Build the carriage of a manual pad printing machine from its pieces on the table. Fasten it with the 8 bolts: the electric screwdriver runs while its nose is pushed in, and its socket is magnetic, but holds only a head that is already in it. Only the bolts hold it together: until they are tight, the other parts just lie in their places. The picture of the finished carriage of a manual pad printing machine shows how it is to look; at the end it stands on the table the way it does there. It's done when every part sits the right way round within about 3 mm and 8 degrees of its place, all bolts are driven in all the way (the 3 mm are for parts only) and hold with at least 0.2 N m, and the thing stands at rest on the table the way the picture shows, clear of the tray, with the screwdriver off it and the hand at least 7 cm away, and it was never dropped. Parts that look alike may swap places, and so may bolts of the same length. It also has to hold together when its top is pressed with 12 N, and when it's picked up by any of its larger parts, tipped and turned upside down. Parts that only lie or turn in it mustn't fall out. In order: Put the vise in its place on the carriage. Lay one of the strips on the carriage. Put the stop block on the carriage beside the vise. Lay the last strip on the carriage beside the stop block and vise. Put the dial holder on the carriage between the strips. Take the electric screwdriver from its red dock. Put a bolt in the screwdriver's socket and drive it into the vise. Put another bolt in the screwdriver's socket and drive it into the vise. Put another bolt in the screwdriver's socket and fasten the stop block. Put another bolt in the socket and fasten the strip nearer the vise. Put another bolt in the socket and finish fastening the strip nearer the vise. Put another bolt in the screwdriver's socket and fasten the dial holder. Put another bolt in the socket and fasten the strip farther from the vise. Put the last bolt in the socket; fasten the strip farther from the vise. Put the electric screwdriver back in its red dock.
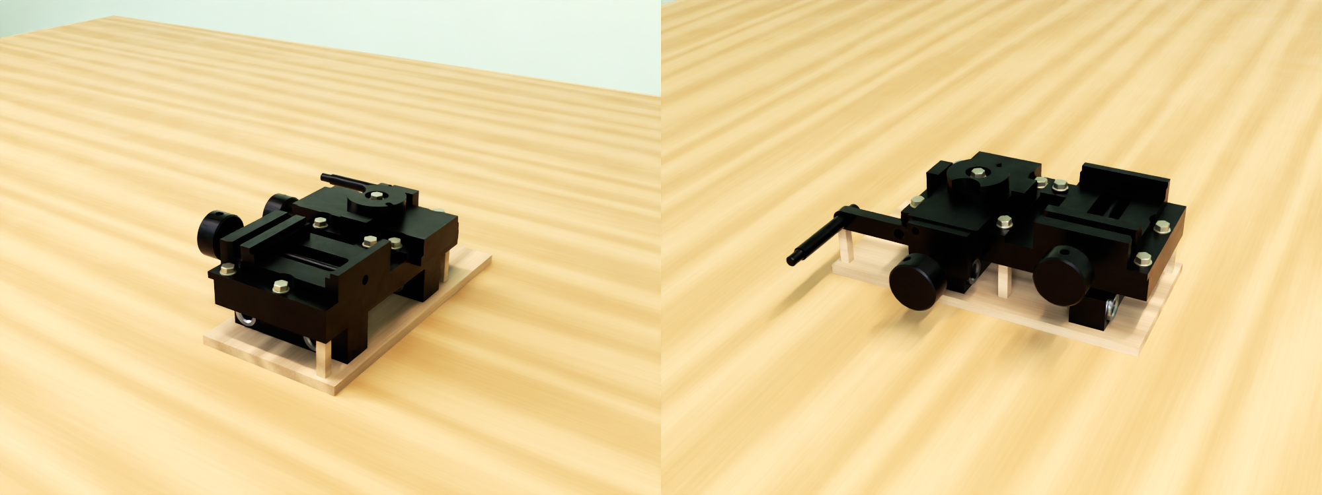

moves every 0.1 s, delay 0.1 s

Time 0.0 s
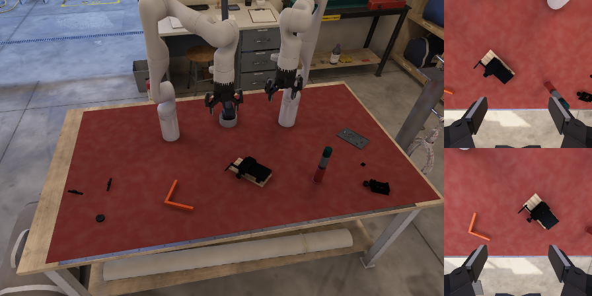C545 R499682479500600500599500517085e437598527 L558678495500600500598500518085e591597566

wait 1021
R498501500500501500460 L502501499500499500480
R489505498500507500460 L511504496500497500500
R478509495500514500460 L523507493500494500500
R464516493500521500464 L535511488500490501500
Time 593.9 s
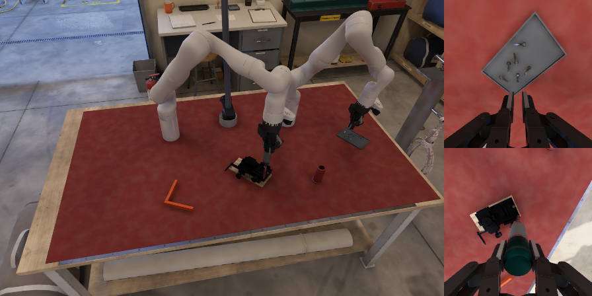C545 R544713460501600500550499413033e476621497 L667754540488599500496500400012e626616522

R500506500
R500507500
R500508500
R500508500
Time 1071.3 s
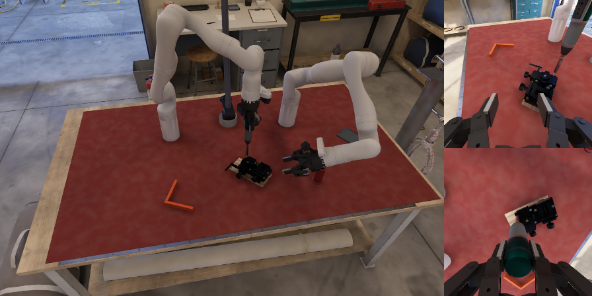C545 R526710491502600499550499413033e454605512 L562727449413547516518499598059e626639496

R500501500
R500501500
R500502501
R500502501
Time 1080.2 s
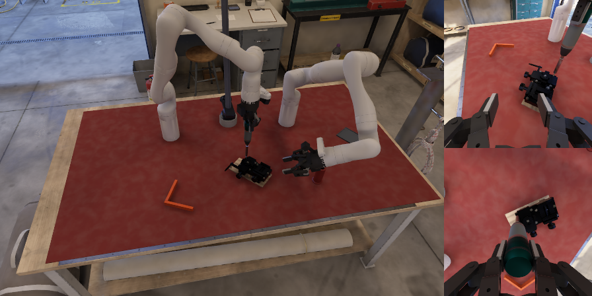C545 R526712492501600499550499413033e454605512 L562727449413547516518499598059e626639496

R500502499
hold
hold
hold
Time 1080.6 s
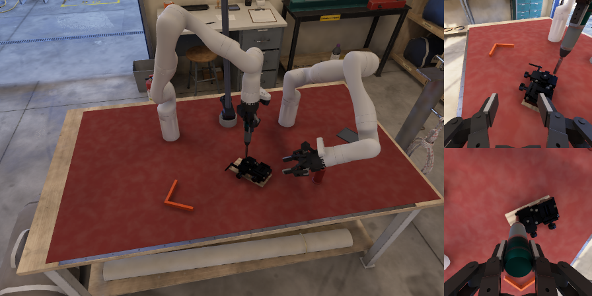C545 R526712491502600500550499413033e454605511 L562727449413547516518499598059e626639496

hold
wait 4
R500500500
R501503500
R500506500
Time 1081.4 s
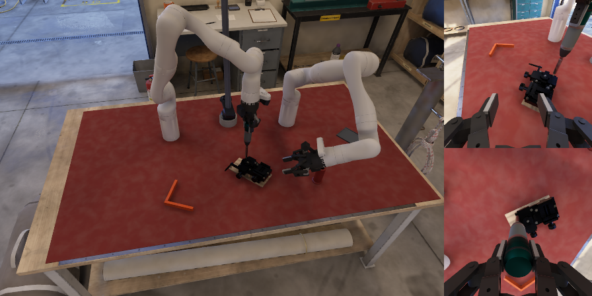C545 R526713491502600500550499413033e454606511 L562727449413547516518499598059e626639496

R500507500
R500506500
R500507500
R500507500
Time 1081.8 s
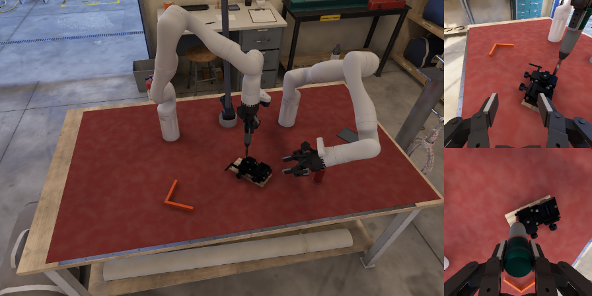C545 R526715491501600500550499413033e455606510 L562727449413547516518499598059e626639496

R500506500
hold
R499506500
R499506500
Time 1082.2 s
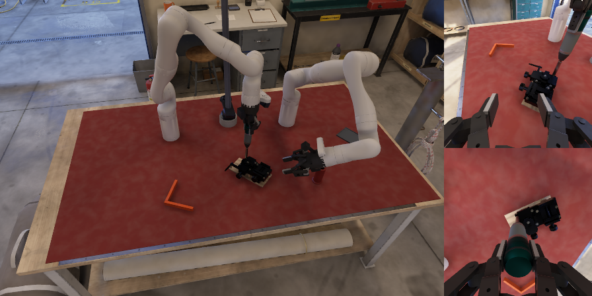C545 R526715491501600500550499413033e455606510 L562727449413547516518499598059e626639496

hold
R499507500
hold
hold
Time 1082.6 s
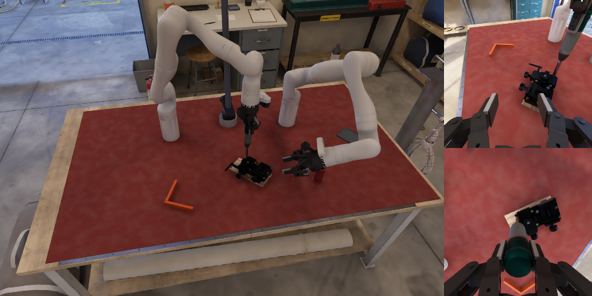C545 R526716491502600500550499413033e455606510 L562727449413547516518499598059e626639496

R499507500
hold
hold
hold
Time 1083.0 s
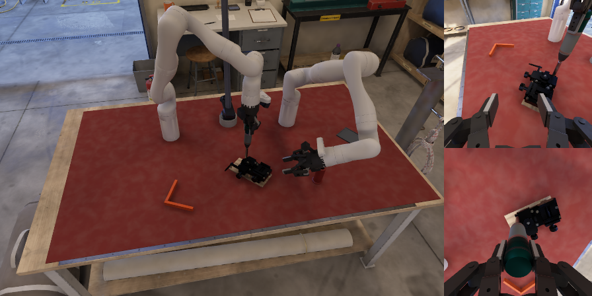C545 R527716492502600500550499413033e455606510 L562727449413547516518499598059e626639496

R499507499
hold
R498507500
R498507500
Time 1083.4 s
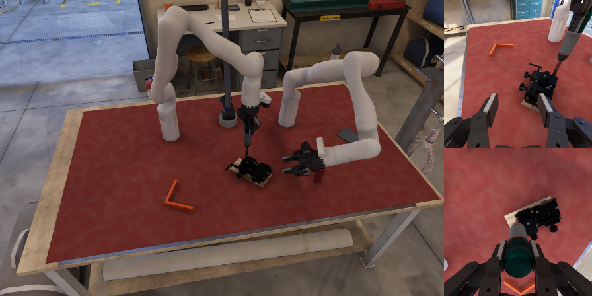C545 R527716492502600500550499413033e455606510 L562727449413547516518499598059e626639496

hold
R499507499
R499507499
hold
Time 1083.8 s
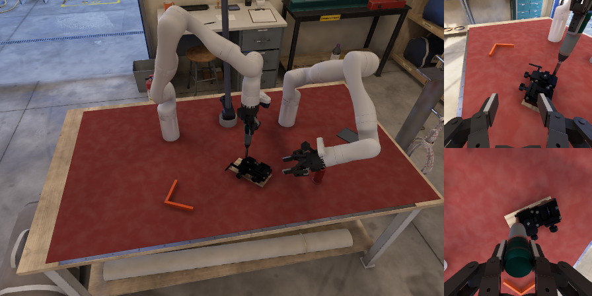C545 R527717491502600500550499413033e455606510 L562727449413547516518499598059e626639496

hold
hold
R498507499
hold
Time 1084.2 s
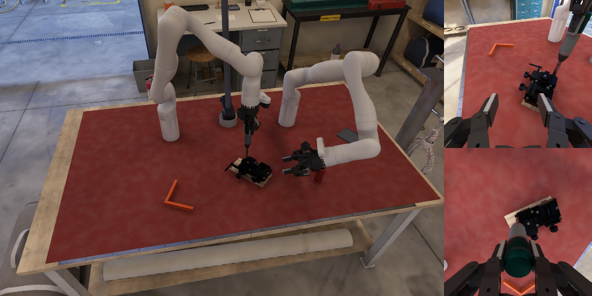C545 R527717491502600500550499413033e455606510 L562727449413547516518499598059e626639496

hold
hold
hold
R498507499
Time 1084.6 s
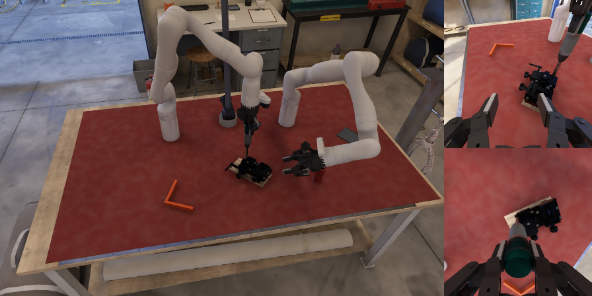C545 R527717491502600500550499413033e455606510 L562727449413547516518499598059e626639496

hold
R499506499
R498507499
hold
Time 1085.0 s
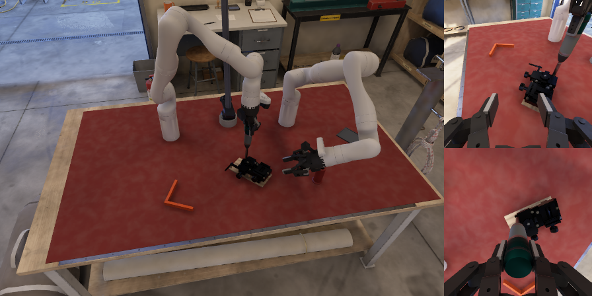C545 R527717491502600500551499414033e455606510 L562727449413547516518499598059e626639496

hold
hold
hold
hold
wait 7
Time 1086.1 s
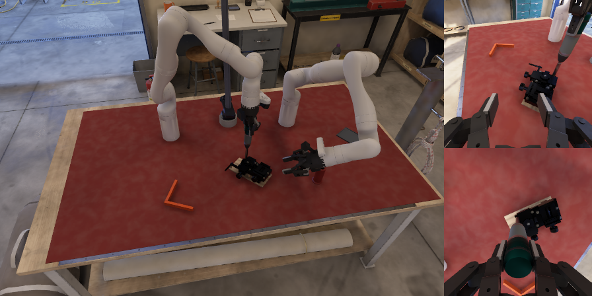C545 R527717491502600500550499413033e455606510 L562727449413547516518499598059e626639496

hold
hold
hold
hold
